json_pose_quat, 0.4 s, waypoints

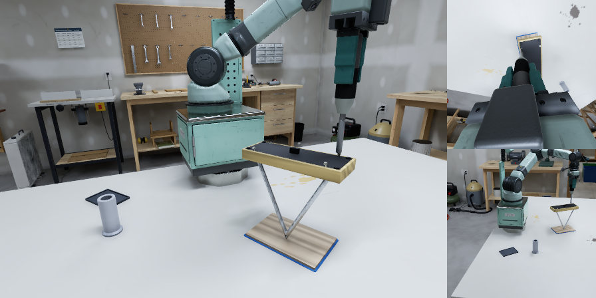R 455 96 352, -1 0 -100, 48 -88 0, 33. Camera 816 -258 370, -91 30 -30, 33 94 -4
{"arm": {"position": [0.455, 0.096, 0.352], "rotation": [0.000, 0.968, 0.250, -0.007], "gripper": 0.033}}

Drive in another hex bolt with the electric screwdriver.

{"arm": {"position": [0.455, 0.097, 0.345], "rotation": [0.001, 0.968, 0.250, -0.007], "gripper": 0.000}}
